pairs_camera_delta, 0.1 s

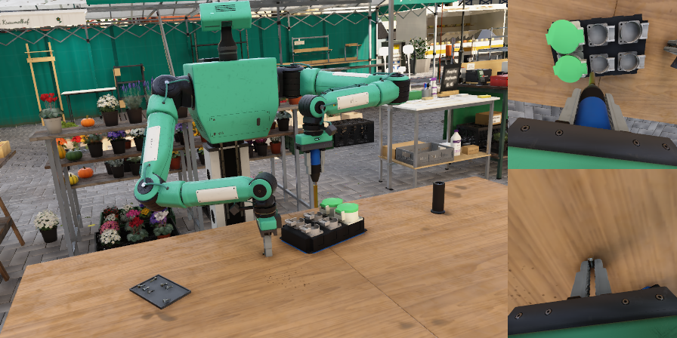R 44 251 1294, 8 96 27, -12 -26 96, 8. L 201 2 1400, 7 96 26, -94 15 -29, 36. Base. Camera 600, -7 -96 -27

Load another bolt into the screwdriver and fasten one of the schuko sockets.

R: position x=+0 y=+0 z=+0 grip=-8 | L: position x=+0 y=-1 z=+0 rotation rx=+0.0 ry=+0.0 rz=-0.1 grip=-36 | base forward=+0 left=+0 turn_left=+0.0
